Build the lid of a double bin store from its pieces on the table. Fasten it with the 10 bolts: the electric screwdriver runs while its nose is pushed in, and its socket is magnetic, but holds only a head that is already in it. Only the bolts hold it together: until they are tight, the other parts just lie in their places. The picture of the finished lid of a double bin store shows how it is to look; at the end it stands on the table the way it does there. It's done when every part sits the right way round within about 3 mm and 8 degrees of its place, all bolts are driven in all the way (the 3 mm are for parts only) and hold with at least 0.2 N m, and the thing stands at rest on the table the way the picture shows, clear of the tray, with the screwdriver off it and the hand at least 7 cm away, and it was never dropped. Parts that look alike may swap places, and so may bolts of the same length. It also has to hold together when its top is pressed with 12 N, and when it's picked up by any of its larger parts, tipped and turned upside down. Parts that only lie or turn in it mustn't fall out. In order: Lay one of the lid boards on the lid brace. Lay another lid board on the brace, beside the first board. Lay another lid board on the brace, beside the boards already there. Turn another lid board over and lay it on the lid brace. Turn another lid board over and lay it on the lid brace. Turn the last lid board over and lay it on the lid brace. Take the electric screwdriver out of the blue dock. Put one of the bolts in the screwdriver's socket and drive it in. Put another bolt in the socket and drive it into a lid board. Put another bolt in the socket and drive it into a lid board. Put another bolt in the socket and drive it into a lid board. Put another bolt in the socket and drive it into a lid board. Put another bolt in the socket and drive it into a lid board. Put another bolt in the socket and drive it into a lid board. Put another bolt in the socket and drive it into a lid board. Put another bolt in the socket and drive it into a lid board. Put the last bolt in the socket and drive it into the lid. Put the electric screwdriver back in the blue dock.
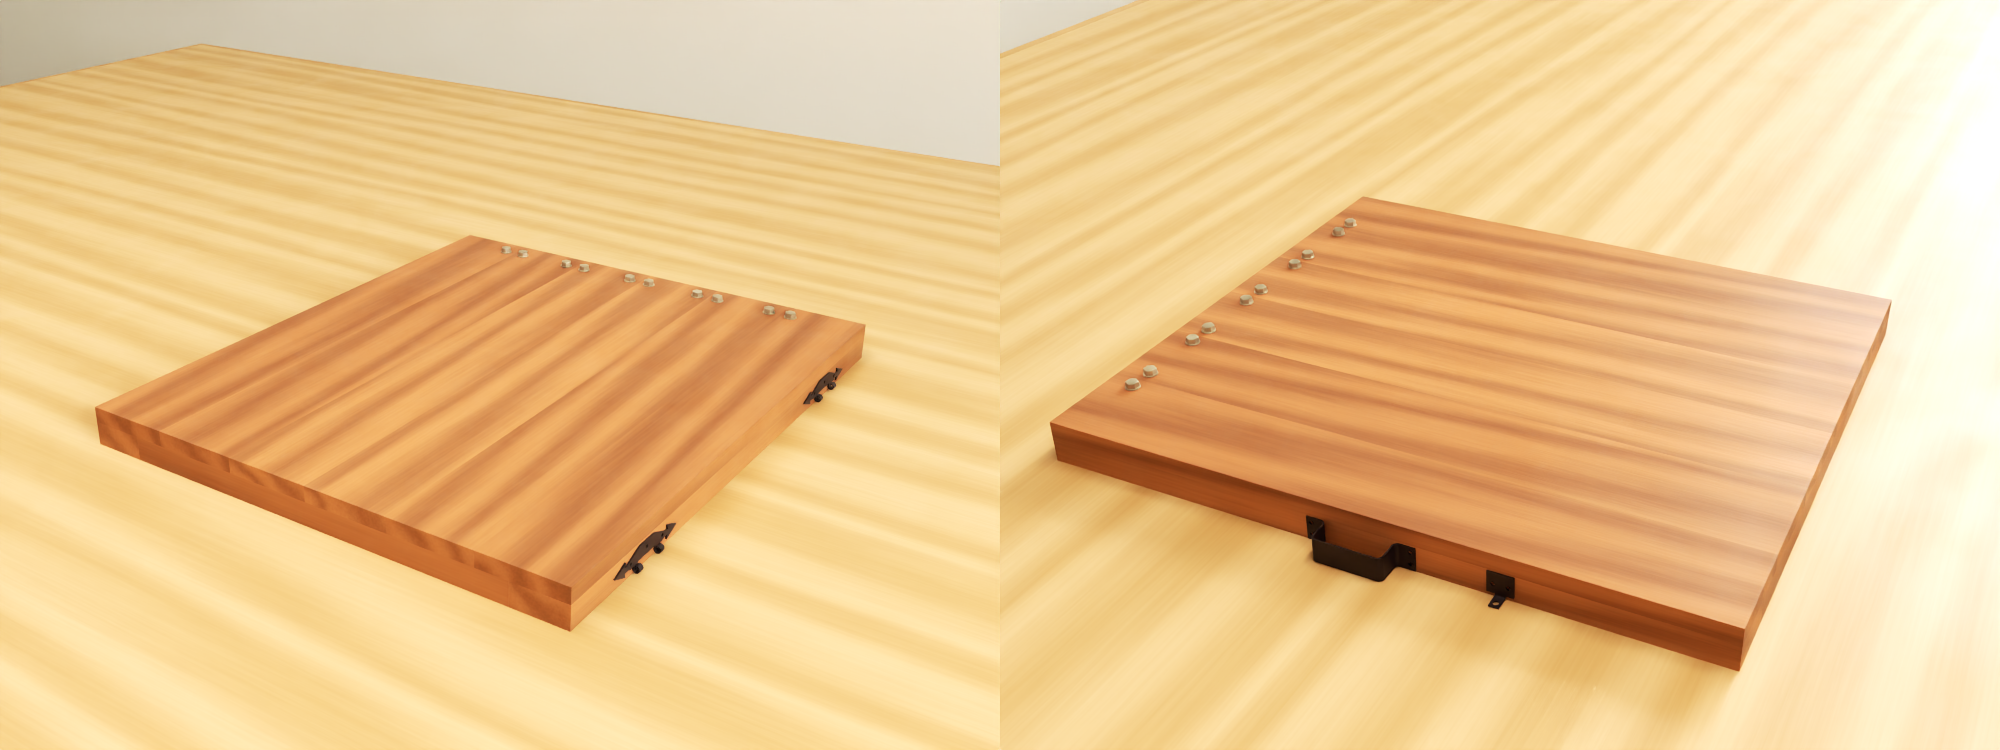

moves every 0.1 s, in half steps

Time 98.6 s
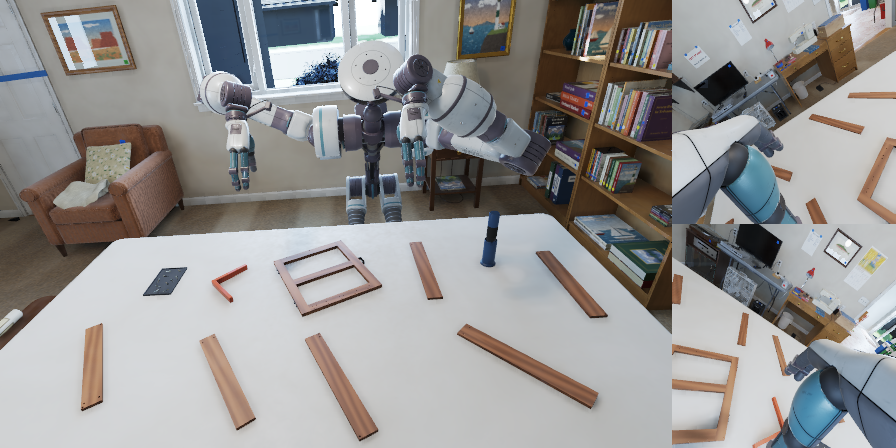C529 R421602524500600500497500400119t521487652i530630654m506630655e368558652 L542594486500600500503500600119t521514652i530370654m506370654e637603526

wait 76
R500498500 L500498500
R500490500e493504497 L500490500
R500480502 L500480502
R498472502e491492494 L498470502e499474504
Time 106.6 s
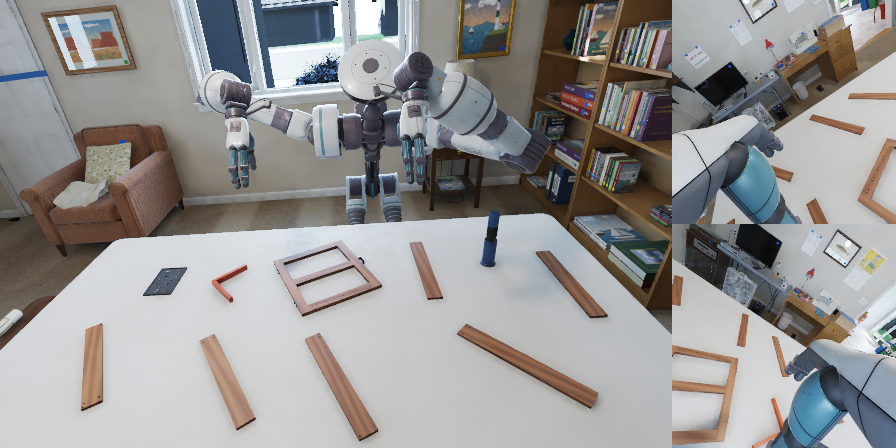C529 R421600524500600500497500400119t521487652i530630654m506630655e367558651 L542591486500600500503500600119t521514652i530370654m506370654e637602526

R500464502e489482494 L500462502e499464506
R500454500e491470494 L500452500498500500500e500456508
R500450500e493462495 L500450500e498454509
R500442500498500500500e493454497 L500444500e495446507
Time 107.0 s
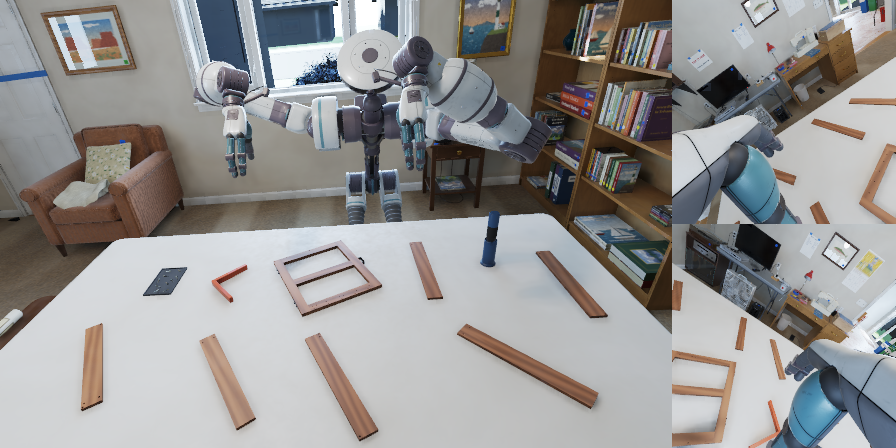C529 R421590524500600500497500400119t521487652i530630654m506630655e366552650 L542581486500600500503500600119t521514652i530370654m506370654e636592528

R500436500e493444497 L500436500e496440509
R500432500e493436495 L500430502e496436509
R500426502e491430496 L502424502e494432511
R500424502e487422497 L502424500e494430511
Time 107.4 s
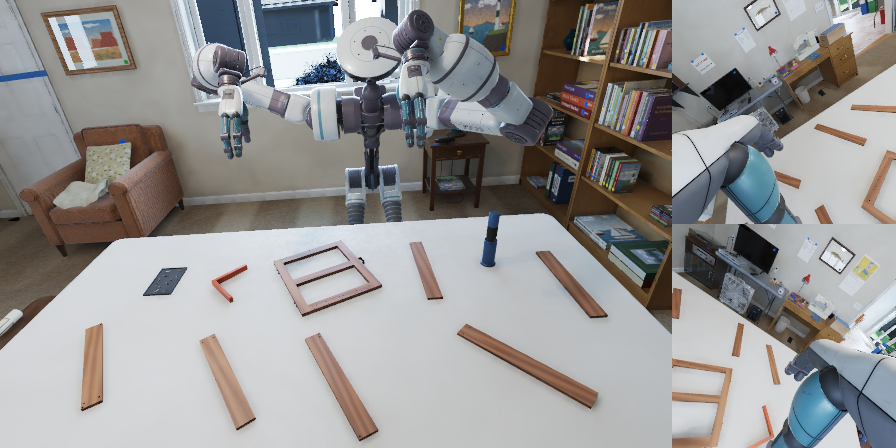C529 R421575524500600500497500400119t521487652i530630654m506630655e367540650 L542566487500600500504500600119t521514652i530370654m506370654e635578529

R500424500e485416497 L500422500e495430513
R500424500e481410498 L500424502498500500500e493430516
R500426502e477406499 L498426502e492434518
R498428502e471402500 L500428502e490438521
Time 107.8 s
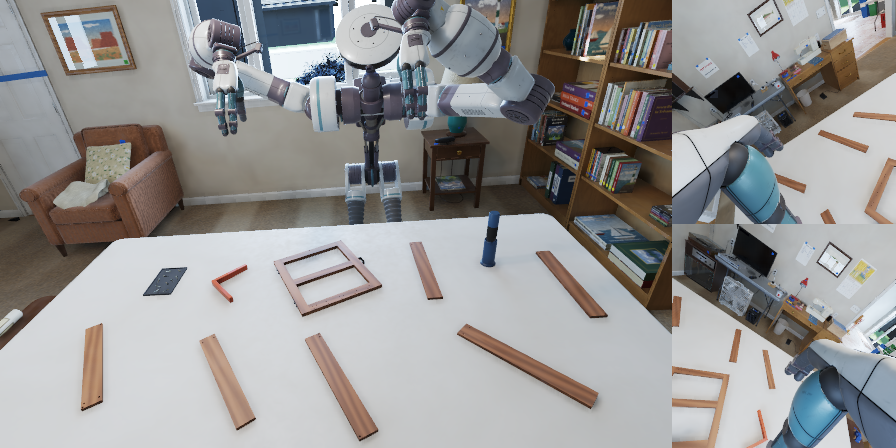C529 R421558524500600500497500400119t521487652i530630654m506630655e369525651 L542549487500600499503501600119t521514652i530370654m506370654e634563531

R498434502e467400501 L500434500e488442523
R500442502e465400499 L500442500e487450527
R500452502e461402498 L500452500e486460532
R498462500e458408497 L500462498e485470534
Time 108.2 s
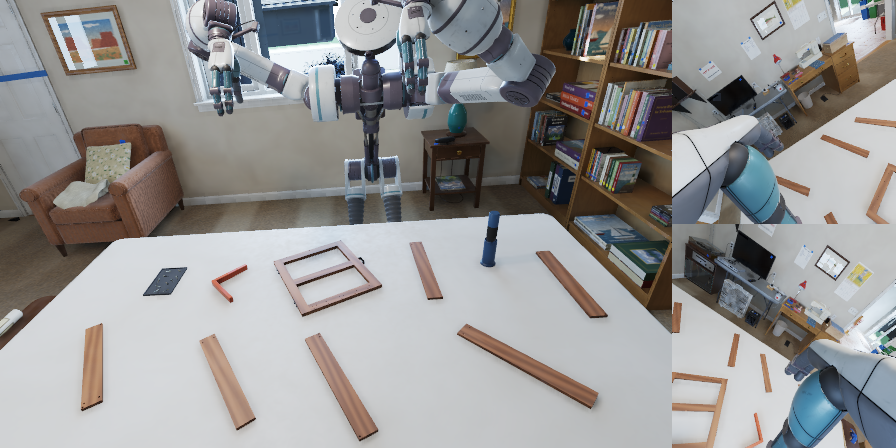C529 R421546525500600500497500400119t521487652i530630654m506630655e372510653 L542536487500600499504501600119t521514652i530370654m506370654e633551532

R498472498e456416493 L499474496e483482536
R500484498e455430489 L499486496502500500500e481494535
R500496498e456446487 L499496496e478506533
R499504496500500498500e460464486 L499506496502500500500e480516531
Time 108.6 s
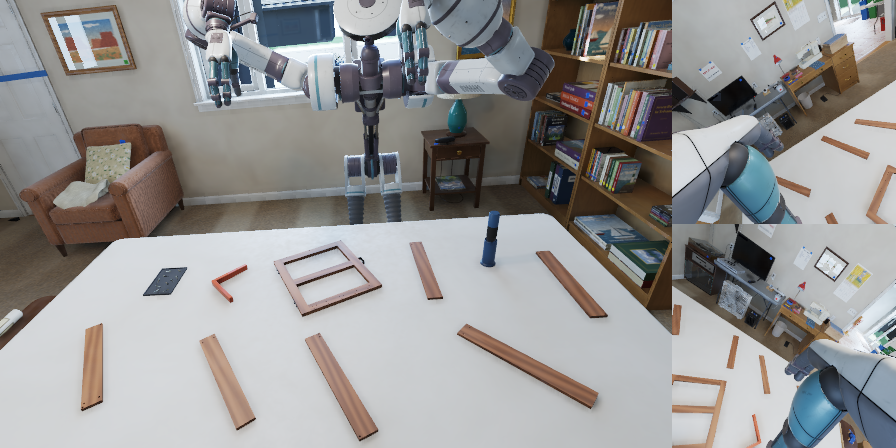C529 R421541524500600500497500400119t521487652i530630654m506630655e372501653 L542532486500600500504500600119t521514652i530370654m506370654e632548533

R498506498e462472486 Le482518530
Re465472491 Le486500532
R501504504500500500500e467482489 Le487508527
Re474480493 Le489498527
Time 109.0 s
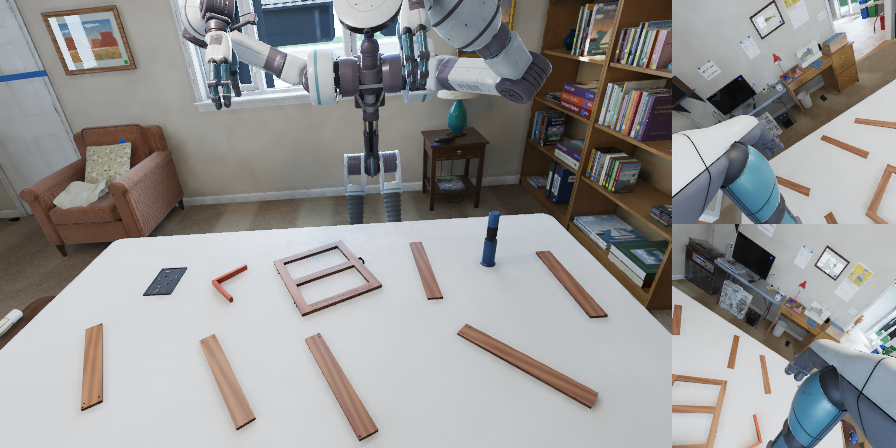C529 R421541524500600500497500400119t521487652i530630654m506630654e370499652 L542532486499600500504500600119t521514652i530370654m506370654e630549534

Re478488490 L500508500e490508522
Re478486494 Le491498524
Re478484494 Le491498524
Re478484492 Le491502524
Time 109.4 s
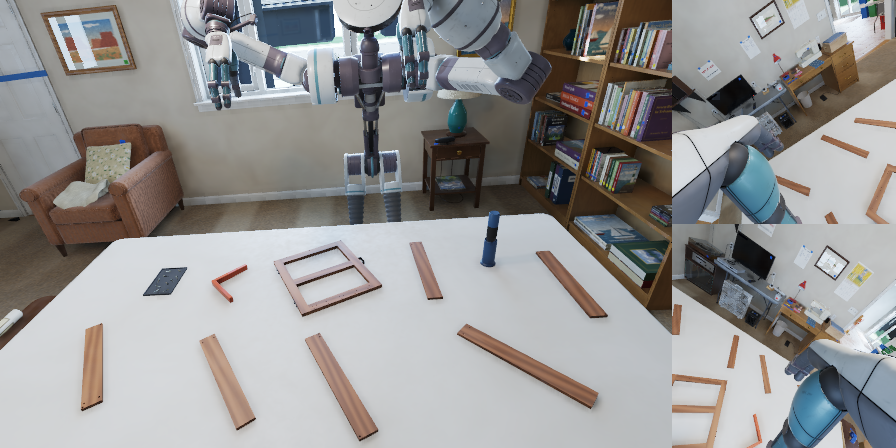C529 R421542524500600501497501400119t521487652i530630654m506630655e369499652 L542534486500600501504499600119t521514652i530370654m506370654e630550534

hold
hold
hold
hold
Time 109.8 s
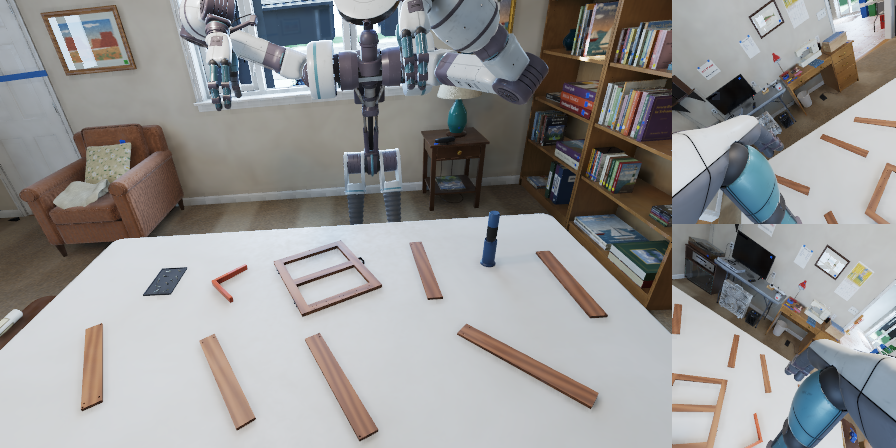C529 R421543524500600501497501400119t521487652i530630654m506630655e368498651 L542534486500600501504499600119t521514652i530370654m506370654e630550536

R500496500
hold
hold
hold
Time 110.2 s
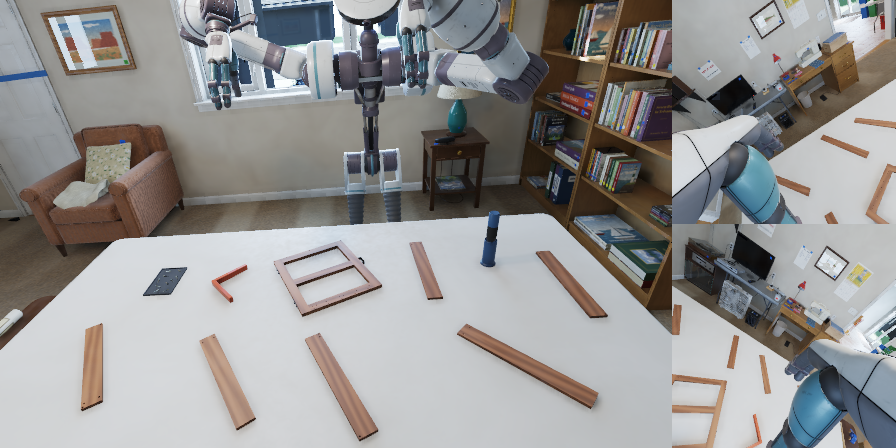C529 R421542524500600500497500400119t521487652i530630654m506630655e368498651 L542533486500600500504500600119t521514652i530370654m506370654e630550536

hold
hold
hold
hold
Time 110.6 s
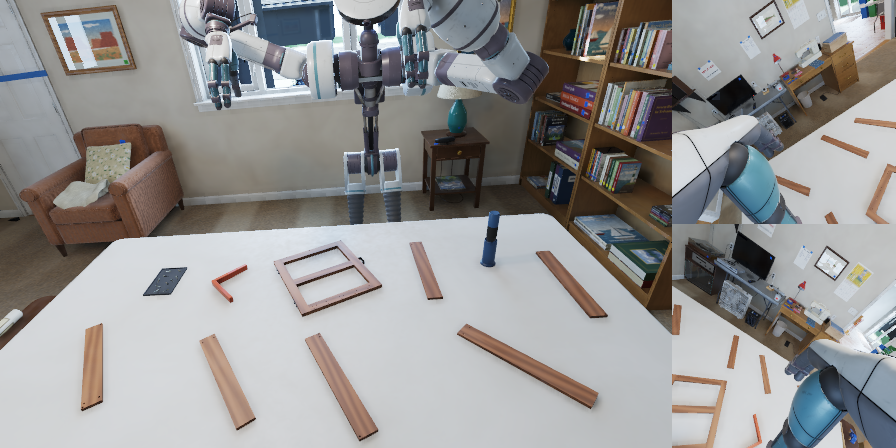C529 R421542524500600500497500400119t521487652i530630654m506630655e368498651 L542533486500600500504500600119t521514652i530370654m506370654e630550536

hold
hold
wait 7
R502500500500500498500
R508502498501500494500
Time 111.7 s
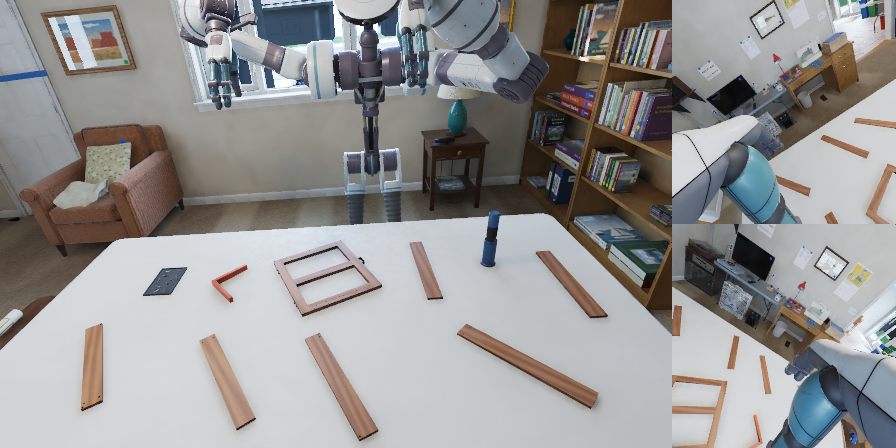C529 R422542524501600500497500400119t521487652i530630654m506630655e367498651 L542533486500600500504500600119t521514652i530370654m506370654e630550536

R516504499499502488500
R524508499500506480500e496510501
R533510499500508473500
R542508497501508465500e494516499
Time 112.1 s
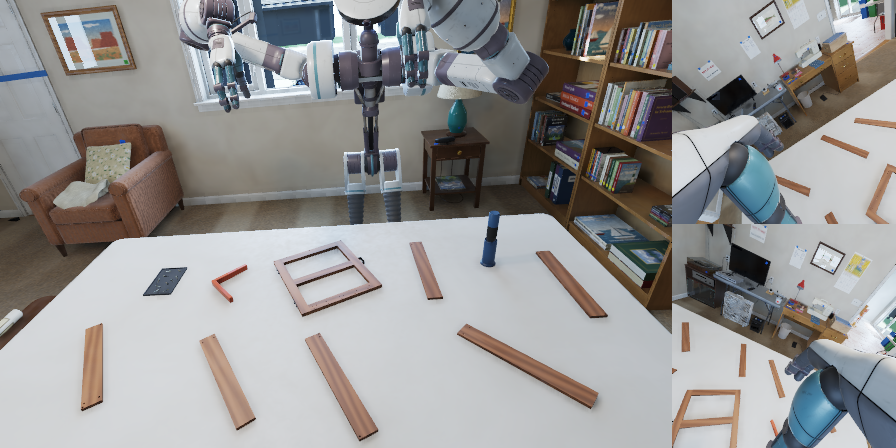C529 R429544524518598500492502400119t521487652i530630654m506630655e366501651 L542533486500600500504500600119t521514652i530370654m506370654e630550536

R550506496502510459500
R554502497504514450500e487528499
R560500495506516443500e487532499
R562492493509520437500e487536497
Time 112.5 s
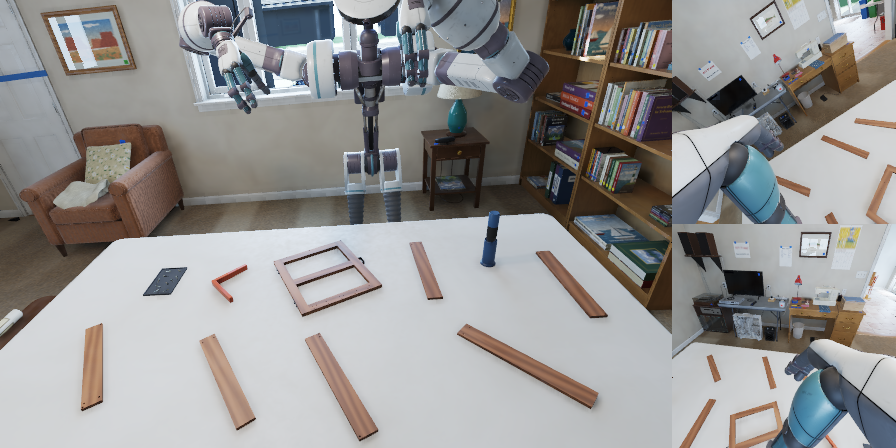C529 R443544523553585500484510402119t521487652i530630654m506630655e364505651 L542533486500600500504500600119t521514652i530370654m506370654e630549536

R564486493512522430500e485546495
R561474489514524423500e483548497
R554470486521526418500e485552495
R545462482526528413500e485556495
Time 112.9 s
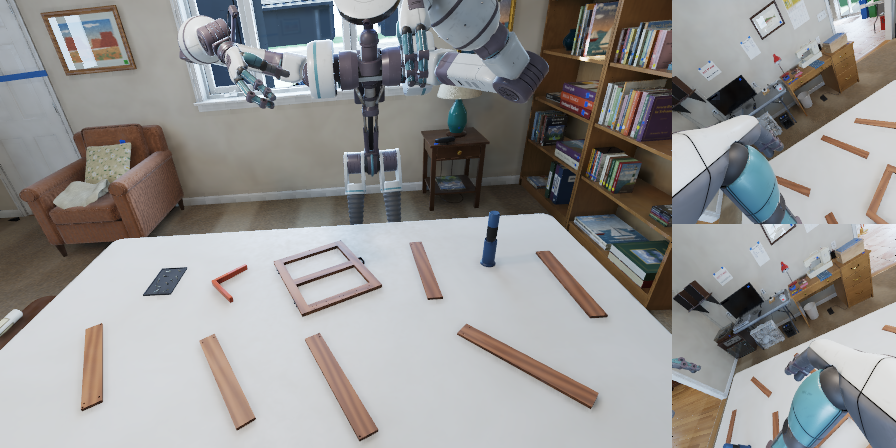C529 R457536520590542495479535409119t521486652i530630654m506630655e361514650 L542534486500600500504500600119t521514652i530370654m506370654e630550536

R532458477530530408500
R518450470535532405500e485562495
R501458465542532401500
R485466460546532398500e490562492
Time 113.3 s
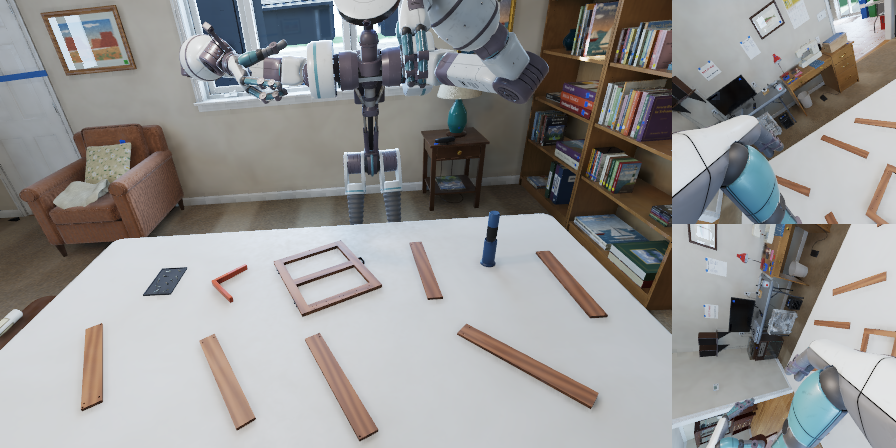C529 R460523512594477475498570428119t521486652i530630654m506630655e358527648 L542533486500600500504500600119t521514652i530370654m506370654e630550536

R470480453551530395500
R456496448557530392500
R446518446561530391500
R440542447563528393500
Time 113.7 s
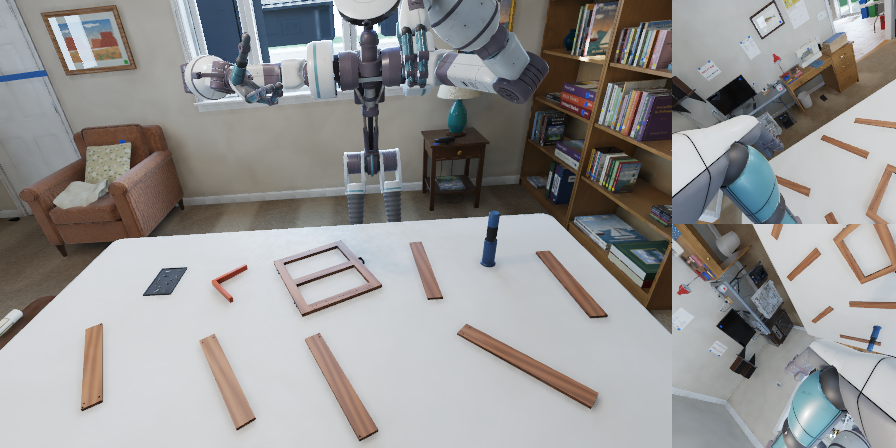C529 R448523499546437437548577458119t521486652i530630654m506630655e357541646 L542533486500600500504500600119t521514652i530370654m506370654e630550536

R441566451565526392500
R446592456567526392500
R456616466571526393500
R471634478574526394500
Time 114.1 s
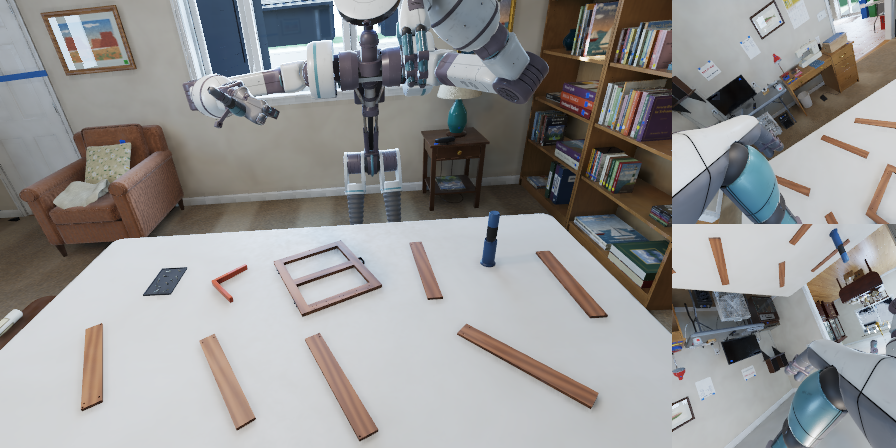C529 R434545489487467406590535475119t521486652i530630654m506630655e357556642 L542533486500600500504500600119t521514652i530370654m506370654e630550536

R486646491573526399500
R498656502572530403500e510568481
R501644504568534414500
R500620498559536430500
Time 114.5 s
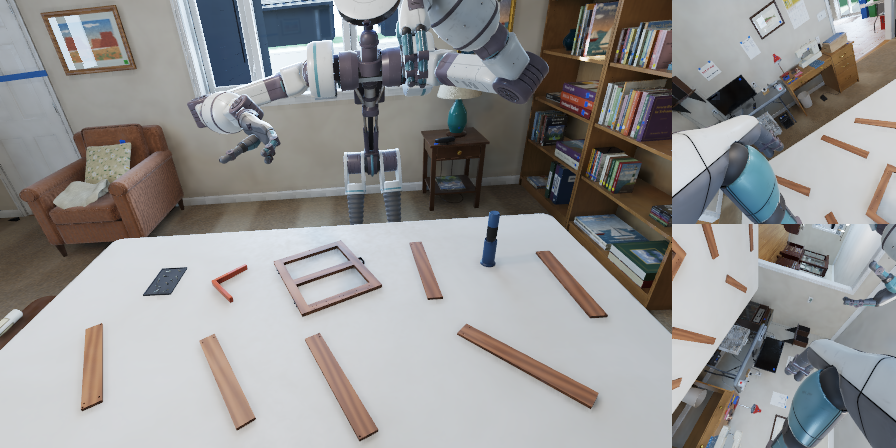C529 R432580489465535413590486458119t521486652i530630654m506630654e360572638 L542533486500600500504500600119t521514652i530370654m506370654e630550536

R506606499553534442500e524572458
R517600505550532448500
R528590508549530453500
R535580509546528458500e530560451
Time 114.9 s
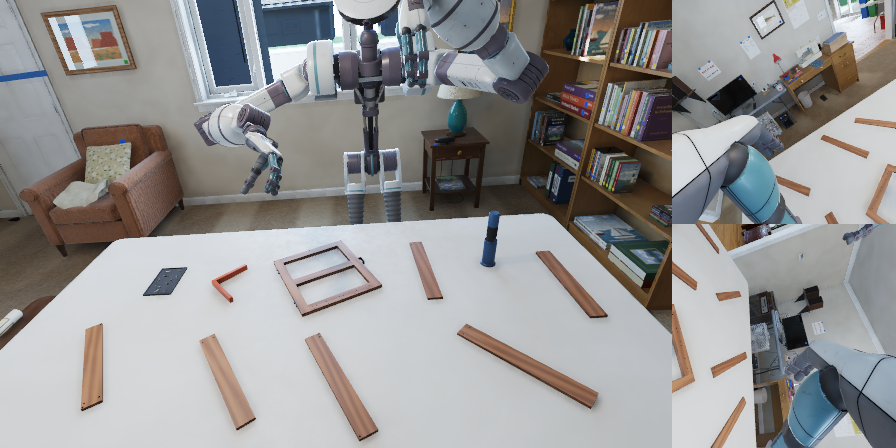C529 R437603492469576443569476432119t521486652i530630654m506630654e366588629 L542533486500600500504500600119t521514652i530370654m506370654e630550536

R532560506539528461500
R527544500534528466500
R525538501531528471500
R527530500529526473500
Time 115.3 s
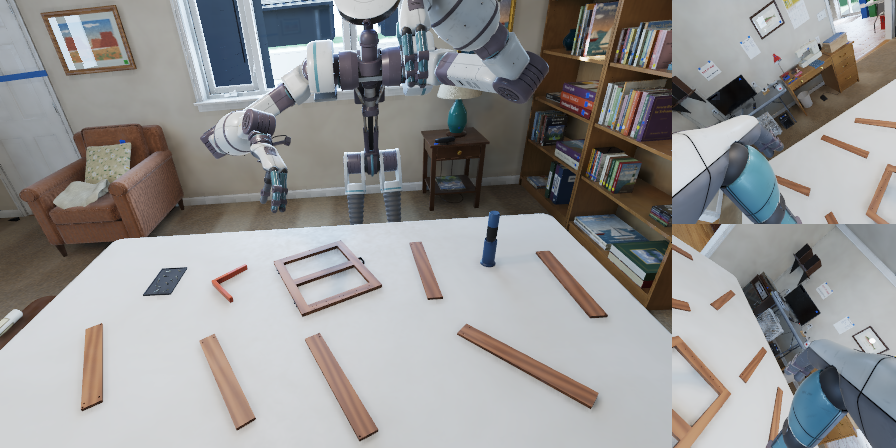C529 R443614493481593470547482414119t521486652i530630654m506630654e372599619 L542533486500600500504500600119t521514652i530370654m506370654e630550536

R527526500526522476500
R527522500524520479500
R527520502523518483500
R525514503519516486500
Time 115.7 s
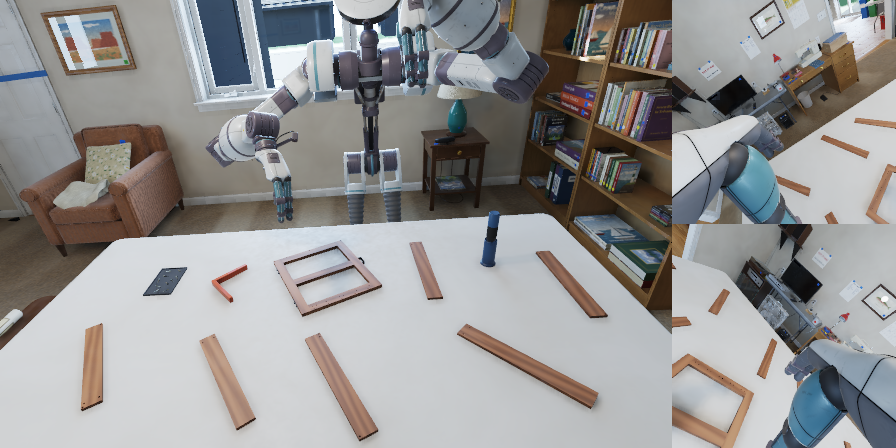C529 R450619495493599489532492406119t521486652i530630654m506630654e379606611 L542533486500600500504500600119t521514652i530370654m506370654e630550536

R523510503516514488500
R519508504514510491500
R515506503511508494500
R511504502507506494500
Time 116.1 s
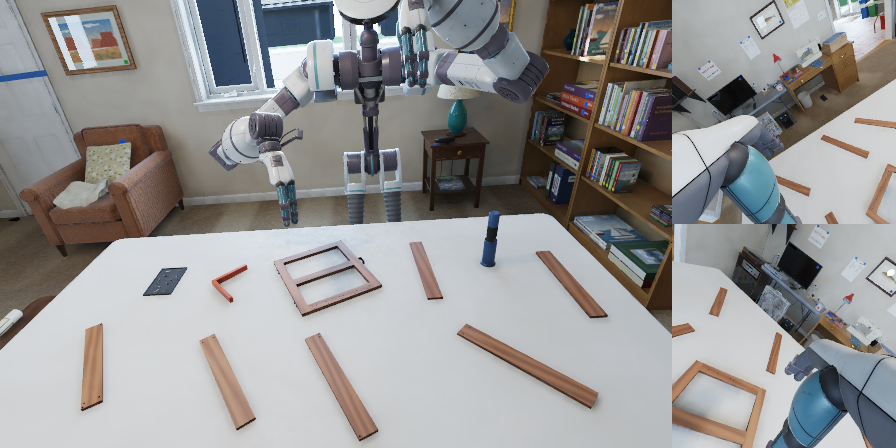C529 R454621496499600499524499403119t521486652i530630654m506630654e383608606 L542533486500600500504500600119t521514652i530370654m506370654e630550536

R509502502505504497500
hold
hold
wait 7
R500502500
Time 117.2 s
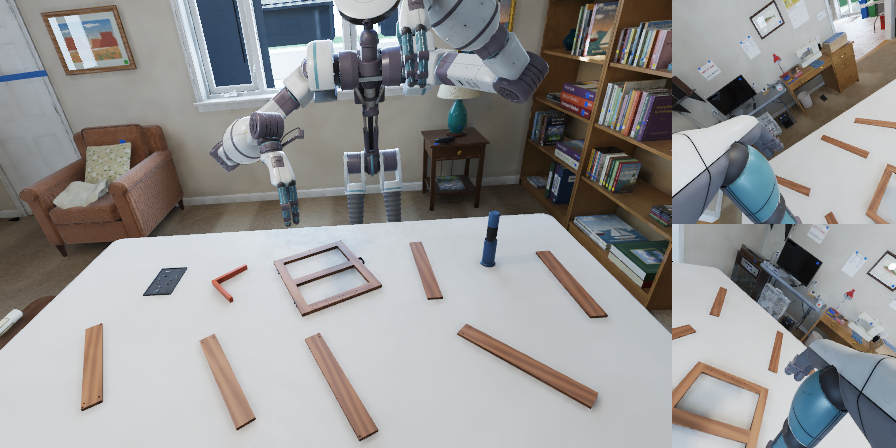C529 R455621496500600501523501403119t521486652i530630654m506630654e383609605 L542533486500600500504500600119t521514652i530370654m506370654e630550536

hold
R500500500
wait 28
B500502502
B501505506
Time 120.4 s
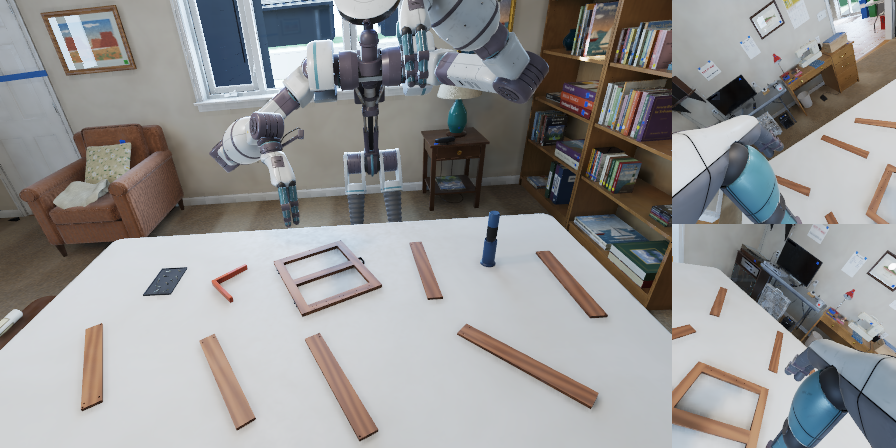C529 R455621496500600501523501403119t521486652i530630654m506630654e384609605 L542533486500600500503500600119t521514652i530370654m506370654e630550536

B503510511
B504515516
B505519521
B506523525
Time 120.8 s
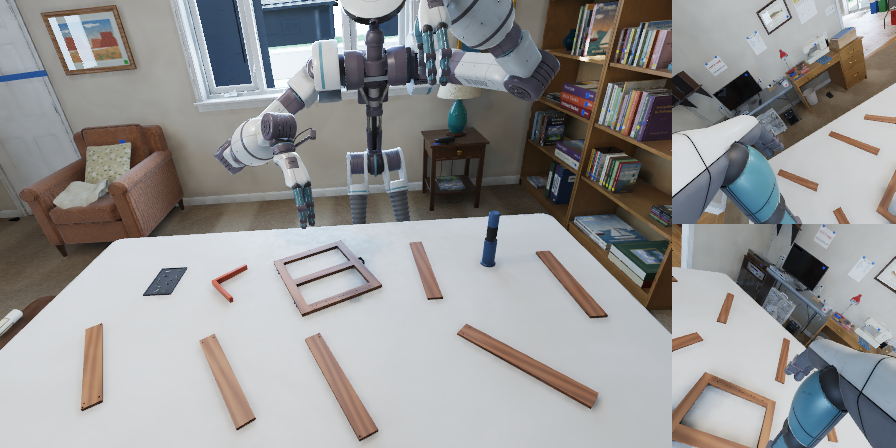C529 R468621491500600501528501404119t521486652i530630654m506630654e392609597 L556533485500600500499500600119t521514652i530370654m506370654e641550539

B507526529
B507529532
B508532535
B509534538
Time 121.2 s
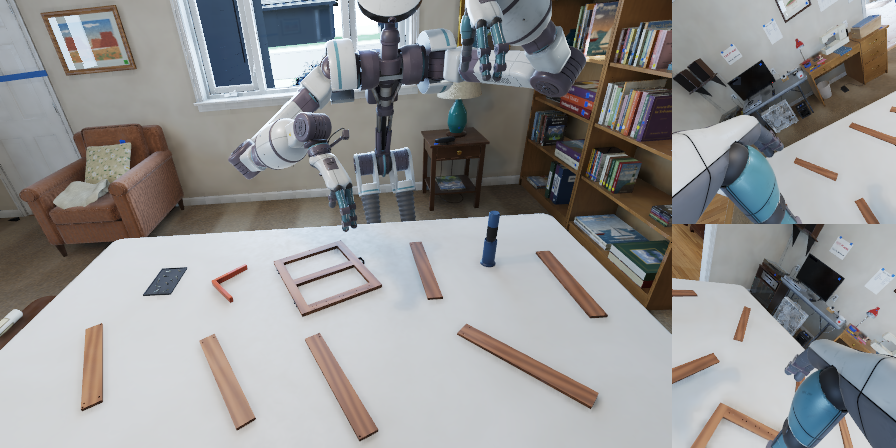C529 R497621483500600501537501407119t521486652i530630654m506630654e411609580 L584533485500600500489500599119t521514652i530370654m506370654e665550547

B509536540
B509537541
B509538541
B509538542
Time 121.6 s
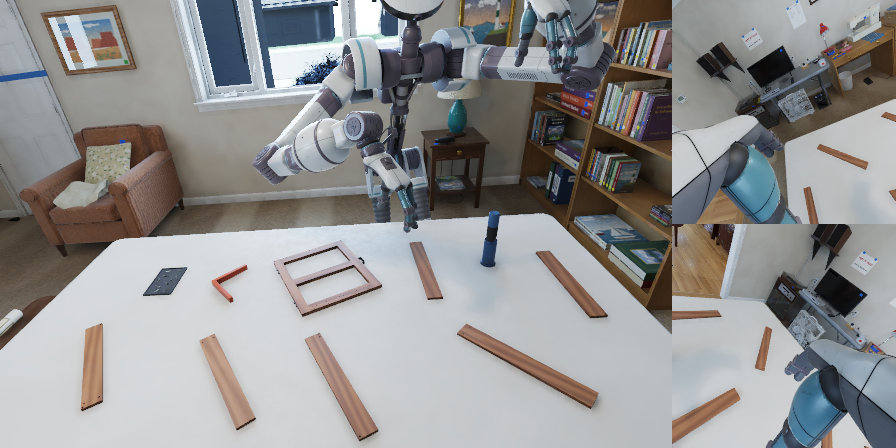C529 R536621476500600501548501412119t521486652i530630654m506630654e438609562 L622533489500600500477500597119t521514652i530370654m506370654e694550561

B509538542
B509537540
B508535538
B508532536
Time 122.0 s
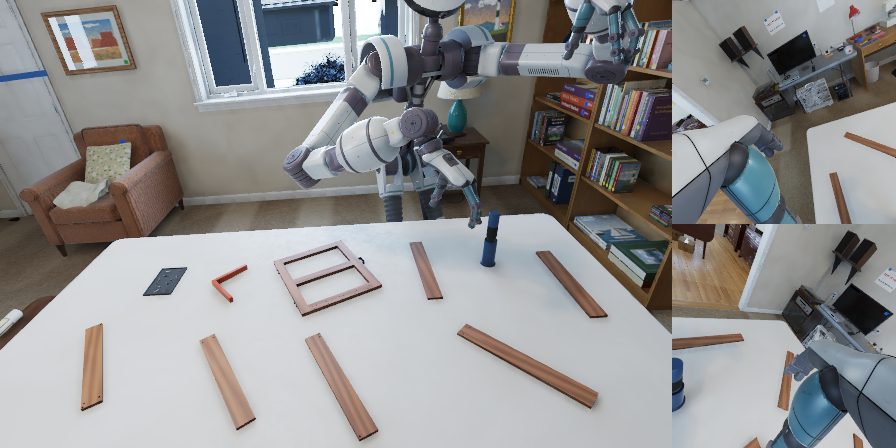C529 R574621474499600501558501419119t521486652i530630654m506630654e467609548 L659533498500600500465500594119t521514652i530370654m506370654e721550578

B507530533
B507527530
B506524526
B505520522
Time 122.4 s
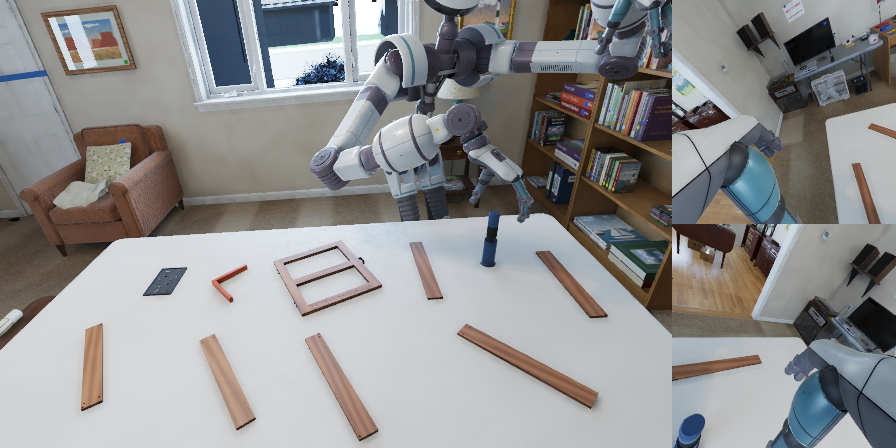C529 R603621476499600501565501424119t521486652i530630654m506630654e489609539 L685533507499600500457500590119t521514652i530370654m506370654e739550592

B504515517
B503511513
B502507508
hold
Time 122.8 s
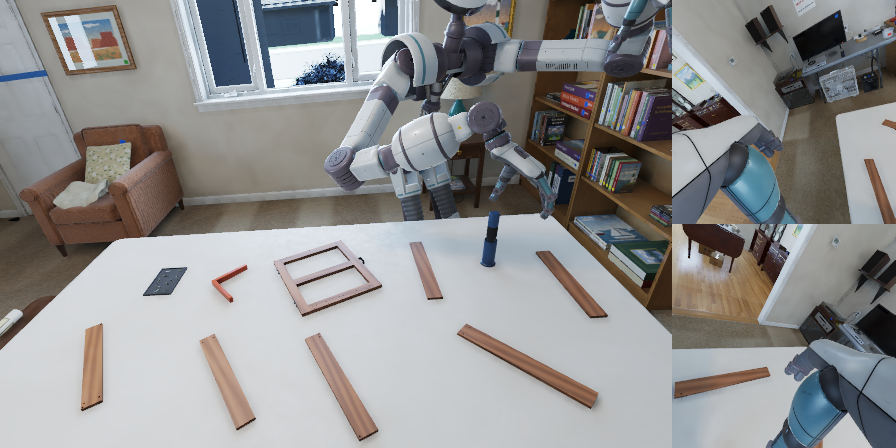C529 R616621477499600501569501427119t521486652i530630654m506630654e499609536 L696533512499600500453500588119t521514652i530370654m506370654e747550600

hold
hold
hold
hold
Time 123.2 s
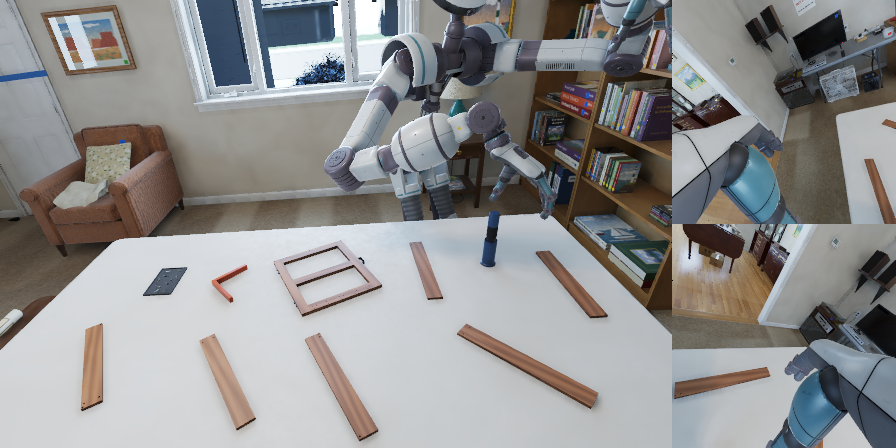C529 R615621477500600501569501427119t521486652i530630654m506630654e499609536 L696533512500600500453500588119t521514652i530370654m506370654e747550600

hold
hold
hold
hold
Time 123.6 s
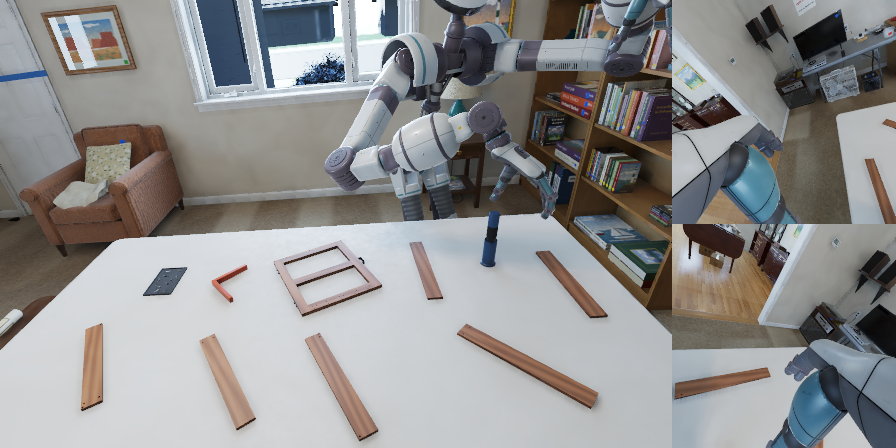C529 R616621477499600501569501427119t521486652i530630654m506630654e499609536 L696533512500600500453500588119t521514652i530370654m506370654e747550600

hold
hold
hold
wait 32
R498500500t500502501i500498501m500498500 Lt500498501i500502501m500502500
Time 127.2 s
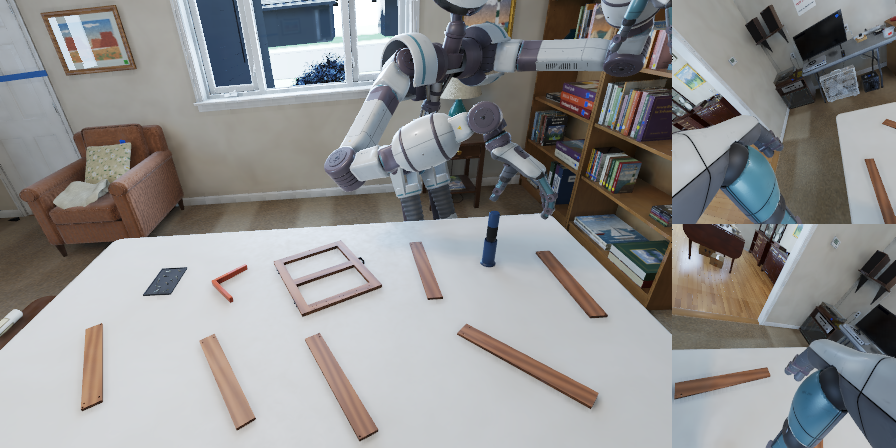C529 R616621477500600501569501427119t521486652i530630654m506630654e499609536 L696533512500600500453500588119t521514652i530370654m506370654e747550600

R495502503t500505501i500494501m500494500 L502506502t500495501i500506501m500506500e508494509
R489508504t500508501i500492501m500491500 L507512505t500492501i500508501m500509500e517490521
R479514508500496500500t500510501i500491500m500490500 L512522510t500490501i500509500m500510500e524490534
R468520513500492500500t500510500i500491500m500489500 L517532515t500490500i500509500m500511500e531488549
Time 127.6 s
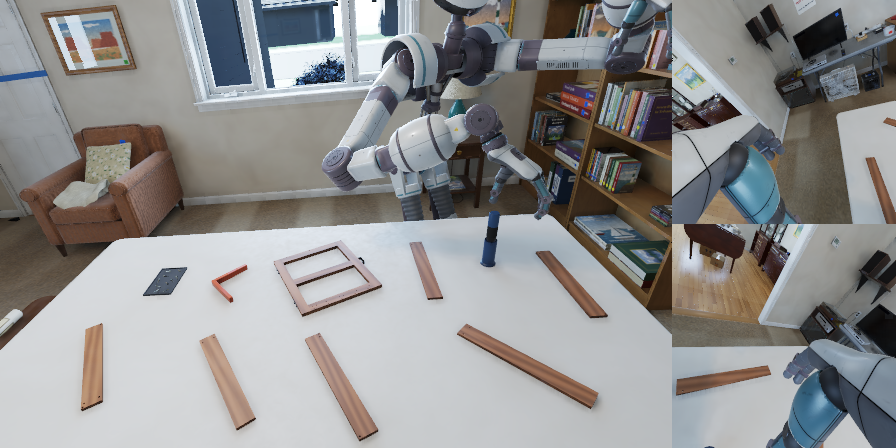C529 R613622478500600501569501428105t522495653i530620655m506621654e496609538 L697536513500600500453500588105t522505653i530380655m506379654e750548604

R453532520500488500500t500511500i500490500m500489500 L523548520t500489500i500510500m500511500e540488563
R444540524500484500500t500511500i500490500m500489500 L528558525t500489500i500510500m500511500e545484576
R436544526500478500500t499511500i500489500m500490500 L532566528t500489500i500511500m500510500e544486583
R432546527500474500500t500511500i500489500m500490500 L536568527t500489500i500511500m500510500
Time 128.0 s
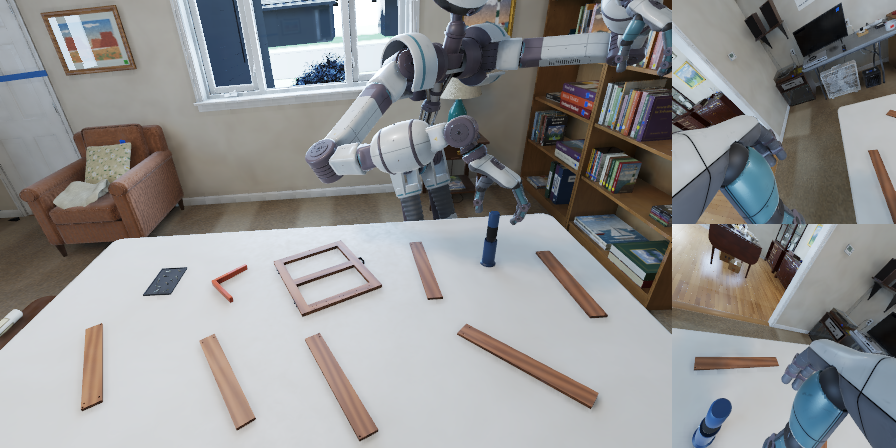C529 R601630483499600500578500437077t522509653i530607655m506607654e481603547 L703548518500600500453500588077t522491653i530393655m506393654e759545619

R430554529502474500500t500510500i500489500m500489500 L539574529t500490500i500511500m500511500e530534565
R432554527502474500500t500509500i500490500m500489500 L537574529t500491500i500510500m500511500
R434552526502474500500t500509500i500495500m500495500 L537572529t500491500i500505500m500505500
R434554526502474500500t500502500i500495500m500495500 L536576527t500498500i500505500m500505500
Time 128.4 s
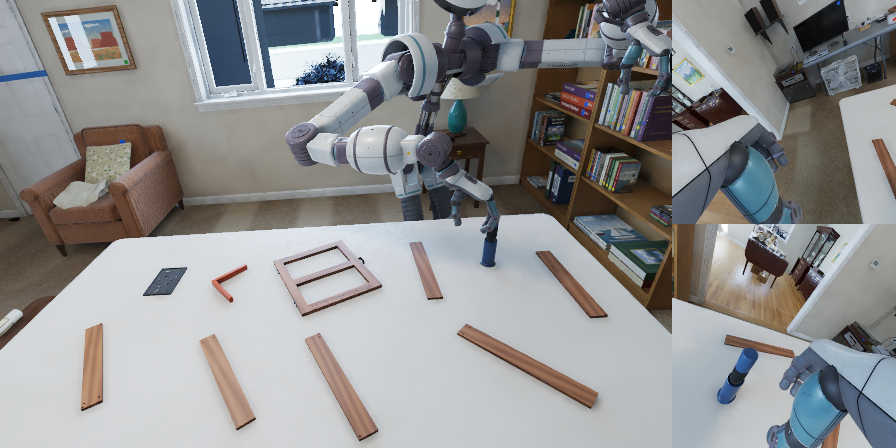C529 R587642489499600500589500454053t521521653i530594655m506595654e465590557 L711564524500600500453500588053t522479653i530406655m506406654e764553633

R436558526502472500500t500502500 L538576527t500498500
R436560526500472500500m500499500 L536576527m500501500e516530564
R438562525500474500500t500509499i500494499m500498499 L536576527t500492499i500506499m500502499
R442562525502474500500t501516497i500490498m500495499 L537574529t501484497i500510498m500505499e508542560
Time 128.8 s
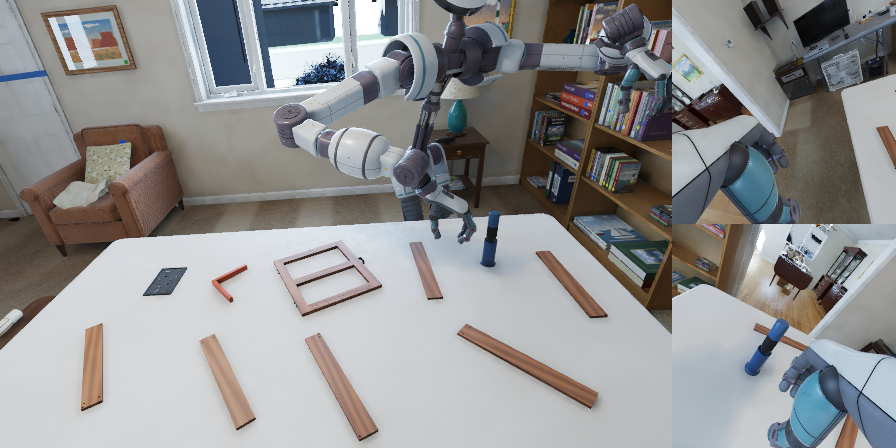C529 R573654495500600499596500473046t521524653i530590655m506592654e457575562 L719581530500600500453500588046t522476653i530410655m506408654e768560646

R445566522502474500500t500501500i500501500m500499500e489492517 L537574529t499500500i500499500m500501500
R449566521500476502500t500494501 L534572527t499505501
R457564519500478502500 L534566526
R466562515502482502500 L529564522
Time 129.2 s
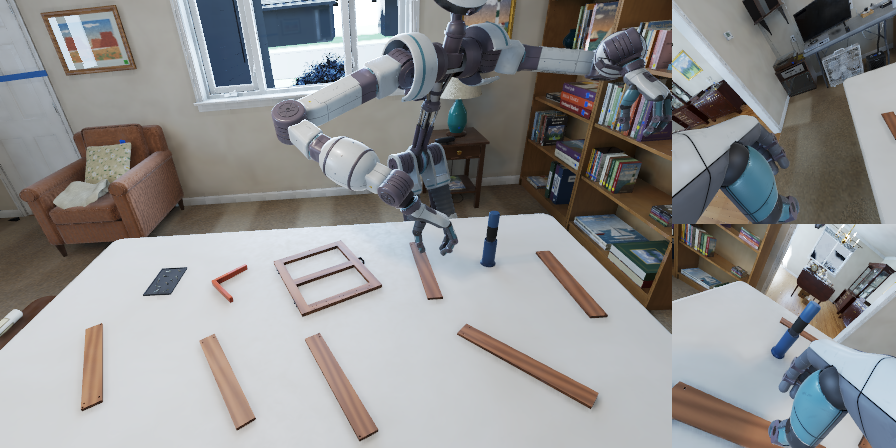C529 R562669499500600500600500491044t522526653i530590655m506591654e455576566 L727596536500600500453499588044t521474653i530410655m506409654e769567659

R475550509502488500500t500499500 L524548517
R485538505500492500500 L517534513
R493526504 L510522510
R497514503 L505514505
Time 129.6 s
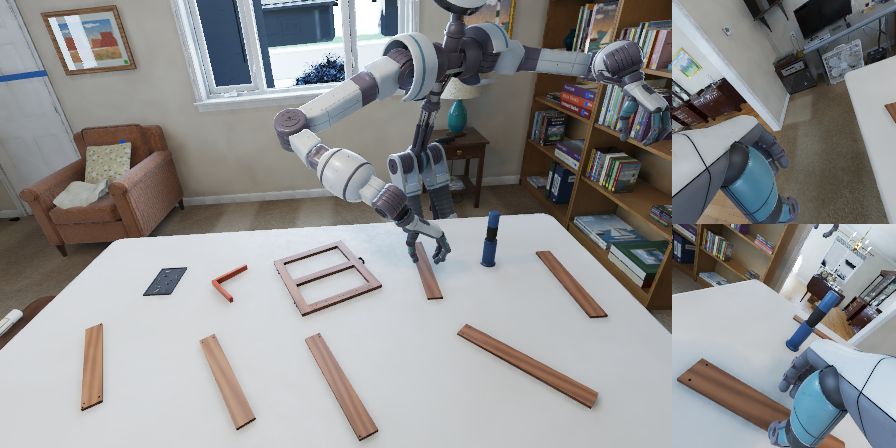C529 R558678501501600500600499498045t522525653i530591655m506591654e456582569 L731604539500600500453500588045t521475653i530409655m506409654e769569666

R498504500 L502506502
hold
hold
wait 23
R500502500
